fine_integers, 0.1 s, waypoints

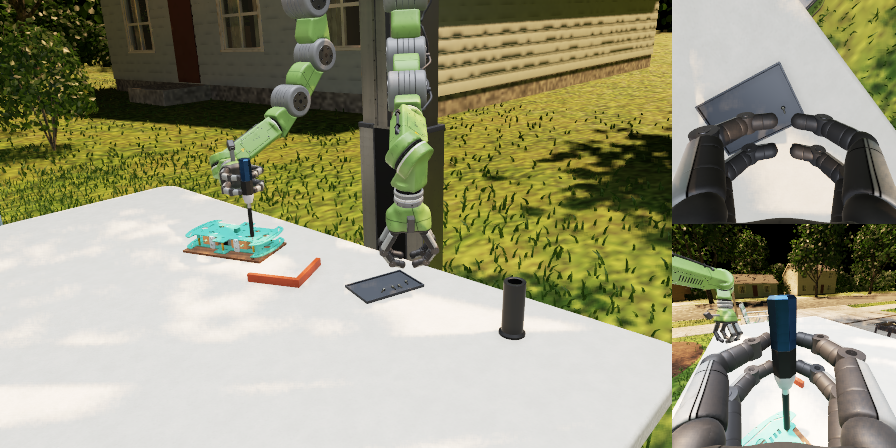R 528 60 196, 34 94 1, 94 -34 -1, 21, tips 18 -19 145, 18 18 145, -18 19 145, -18 -18 144. L 407 476 58, -11 -12 -99, -73 68 0, 12, tips 19 14 131, 18 -14 130, -18 -14 130, -18 15 130. Base. Camera 1262 1208 550, -63 -70 -33, -73 68 -5
52819,5969,19596,-14531,-10109,-14623,2088,1843,-1864,14511,1842,1823,14458,-1842,1854,14460,-1842,-1825,14444,40718,47576,5837,11999,-27452,987,1236,1856,1421,13079,1842,-1415,13039,-1842,-1415,13047,-1842,1455,13033,0,0,0

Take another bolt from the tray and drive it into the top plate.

52819,5969,19396,-14566,-10193,-14616,641,1837,550,13395,1742,-1664,12459,-1942,-1654,12459,-1942,1768,12348,40689,47545,5759,11899,-27458,976,1234,1856,1392,13073,1842,-1404,13030,-1842,-1405,13027,-1842,1389,13026,29,22,1
